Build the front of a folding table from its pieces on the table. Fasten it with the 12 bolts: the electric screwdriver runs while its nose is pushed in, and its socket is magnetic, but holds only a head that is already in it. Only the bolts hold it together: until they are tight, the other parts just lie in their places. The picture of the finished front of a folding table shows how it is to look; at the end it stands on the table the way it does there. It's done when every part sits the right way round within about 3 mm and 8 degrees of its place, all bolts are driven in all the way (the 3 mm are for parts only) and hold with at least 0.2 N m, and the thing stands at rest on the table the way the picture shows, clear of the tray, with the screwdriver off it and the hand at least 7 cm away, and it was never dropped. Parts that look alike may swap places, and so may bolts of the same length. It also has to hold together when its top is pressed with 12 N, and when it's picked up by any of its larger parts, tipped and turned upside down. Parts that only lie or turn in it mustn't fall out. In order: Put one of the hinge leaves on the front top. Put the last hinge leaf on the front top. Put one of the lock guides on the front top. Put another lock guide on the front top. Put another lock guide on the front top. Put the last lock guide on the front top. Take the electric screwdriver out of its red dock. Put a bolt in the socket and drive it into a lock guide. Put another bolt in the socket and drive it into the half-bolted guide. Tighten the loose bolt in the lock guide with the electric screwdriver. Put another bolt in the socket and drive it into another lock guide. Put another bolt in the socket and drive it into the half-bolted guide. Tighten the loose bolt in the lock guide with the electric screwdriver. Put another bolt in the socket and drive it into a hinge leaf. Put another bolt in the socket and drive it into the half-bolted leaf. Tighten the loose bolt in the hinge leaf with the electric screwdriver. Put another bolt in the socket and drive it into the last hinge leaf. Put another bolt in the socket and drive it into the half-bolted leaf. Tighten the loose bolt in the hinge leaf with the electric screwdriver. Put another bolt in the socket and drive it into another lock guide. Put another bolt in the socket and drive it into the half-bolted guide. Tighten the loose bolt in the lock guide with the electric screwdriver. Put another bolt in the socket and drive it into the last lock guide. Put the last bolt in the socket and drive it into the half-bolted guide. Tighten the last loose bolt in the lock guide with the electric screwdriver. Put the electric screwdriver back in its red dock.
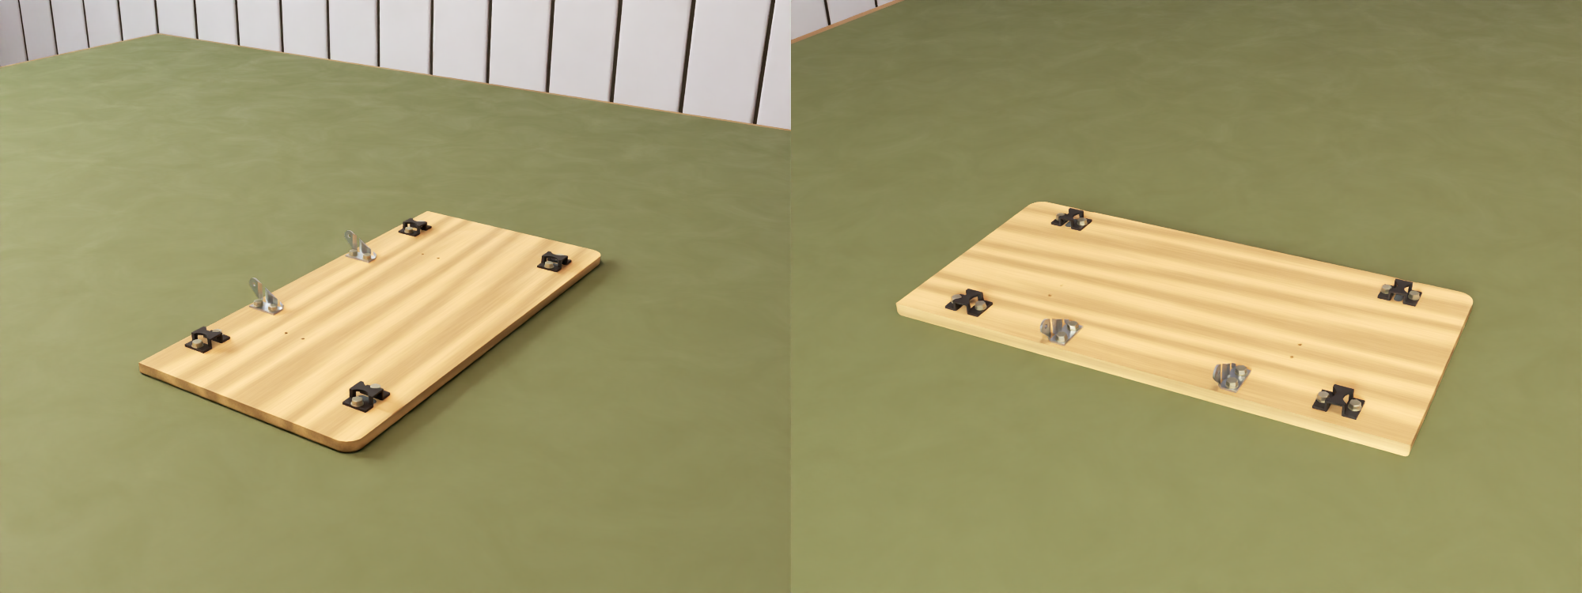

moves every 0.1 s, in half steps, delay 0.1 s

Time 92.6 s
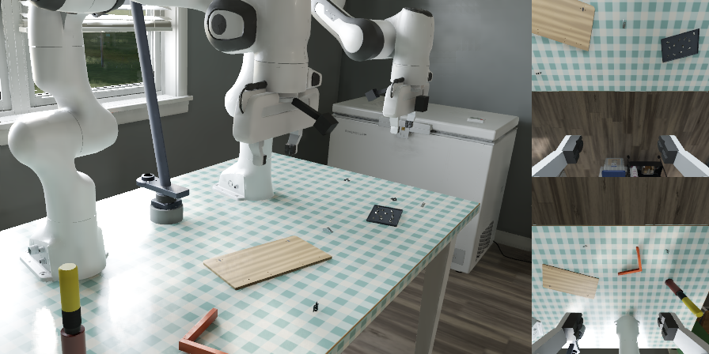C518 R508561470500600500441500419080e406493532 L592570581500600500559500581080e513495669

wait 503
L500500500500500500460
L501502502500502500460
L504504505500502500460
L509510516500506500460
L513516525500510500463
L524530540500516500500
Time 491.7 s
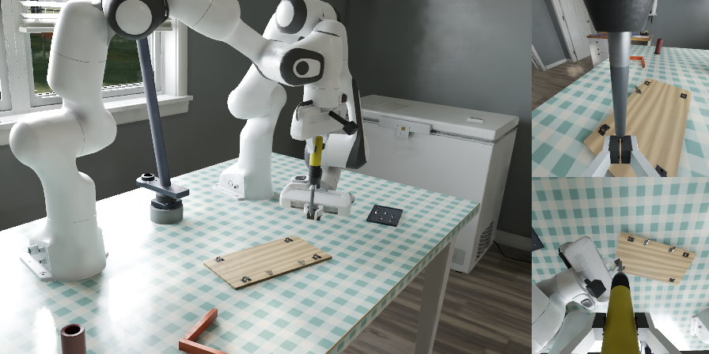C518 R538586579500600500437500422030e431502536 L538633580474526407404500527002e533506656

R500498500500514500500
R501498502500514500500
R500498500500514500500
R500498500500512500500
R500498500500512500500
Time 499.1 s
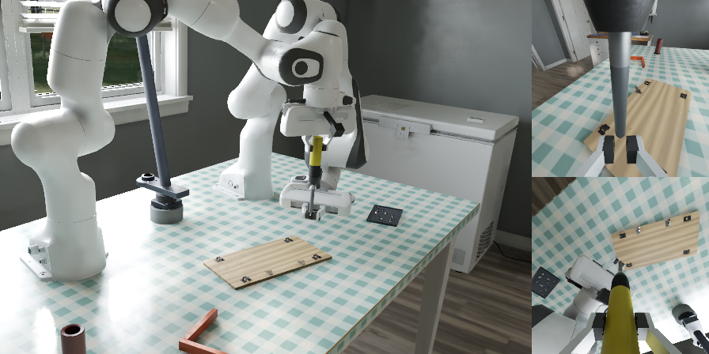C518 R538586579500600501408500462029e430501538 L538633580474526407404500527012e533506656

R499496496
R499494491500498500500
R498492487500494500500
R492494486500486500500 L501500502
R487500489500478500500 L502502506
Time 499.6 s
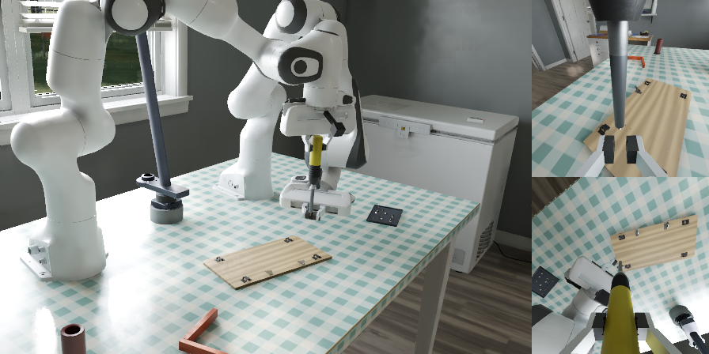C518 R538586577500600501409500459029e429501538 L538633580474526407404500527012e533506656

R484506499500472500500 L503504510502502499500
R483512507500468500500 L503504515503504498500
R483516514498464501500 L508508514506510495500
R486516515498464501500 L511514515511516492500
R487516517500464500500 L511522505515522489500
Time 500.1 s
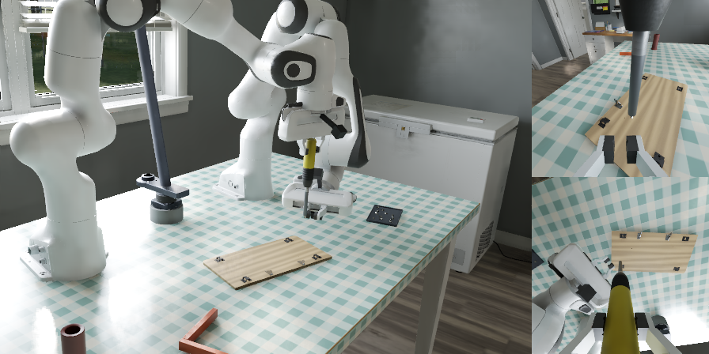C518 R534588578500600500425500434029e427499538 L539635583470530410405502532012e533505657

R488516518502464499500 L510526490516526488496
R490516520500464500500e505502494 L509528479516530488500
R490516517500466500500 L509524474516530488500
R490516517500466500500 L509524474516530488500
R489516515500464500500 L509524474516530488500
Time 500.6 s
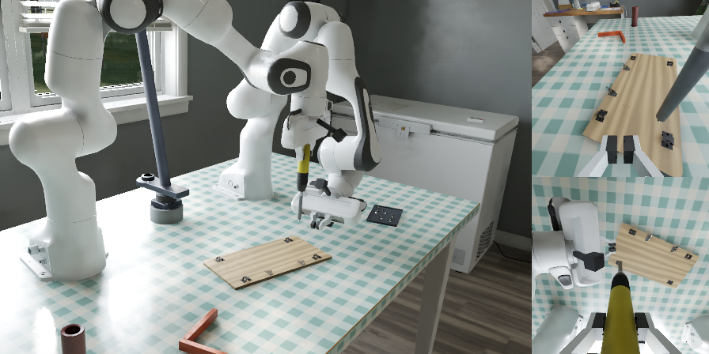C518 R531593583500600500451501413029e428500537 L542641580452546425417504556006e536509653

R489518515500464500500 L507524475516530488500
R489518515500464500500 L504524478515530489500
R490520517500464500500 L504524482513528491500
R492520516500464500500 L502524486511524492500
R492520513500468500500 L502522489510520493500
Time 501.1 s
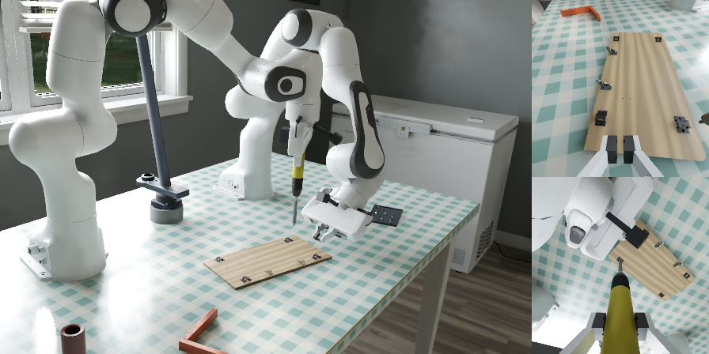C518 R528598587500600500483500402029e429501537 L544648574439559447436502577006e538514646

R494518509500472500500 L501518494506516495500
R496514505500476500500 L502514499503510498500
R497512502500482500500 L499510498
R498508501500490500500
R500506503500496500500 L500502500
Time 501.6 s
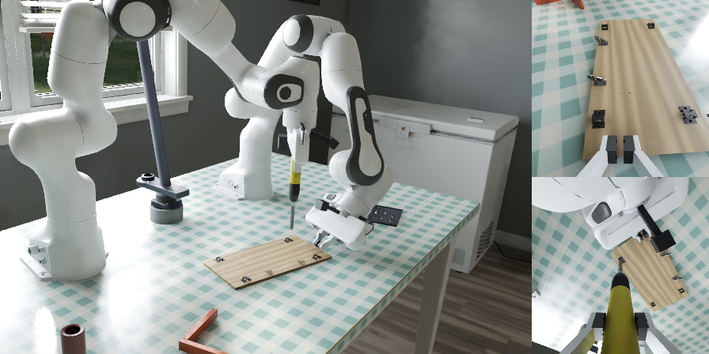C518 R526603589500600500505500400029e432502536 L543652573435563456444500583006e539518642

R501504502
hold
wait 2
R500498500500498500500
hold
hold
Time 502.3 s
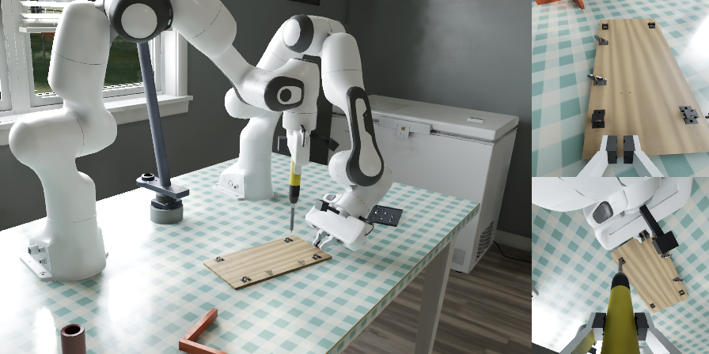C518 R527604589500600500506500400029e432502535 L544652573436563456444500583006e539518642

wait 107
R500502500
R500512500
R500522500e505502514
R500522500e505500524
R501514502
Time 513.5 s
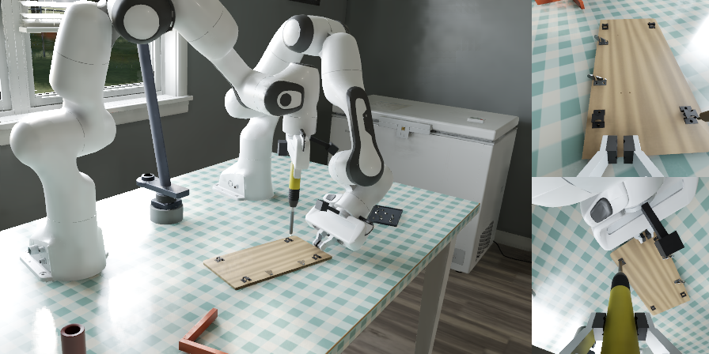C518 R527607589500600500507500400029e434503536 L544652573436563456444500583006e539518642

R502506499
hold
hold
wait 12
R500498500498500501500
R501498502
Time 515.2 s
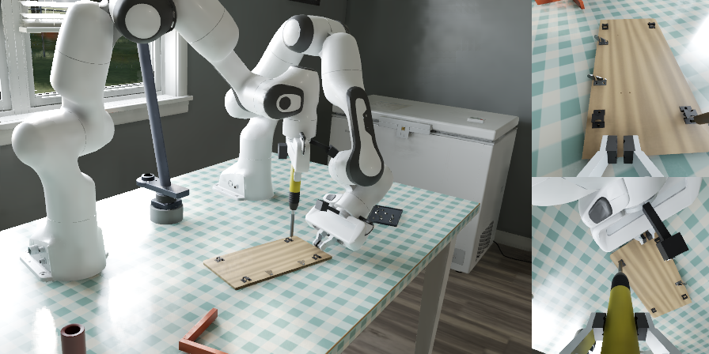C518 R527609589500600500507500400029e434503538 L544652573436563456444500583006e539518642

hold
hold
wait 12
R500502500
R500506500
R500508500
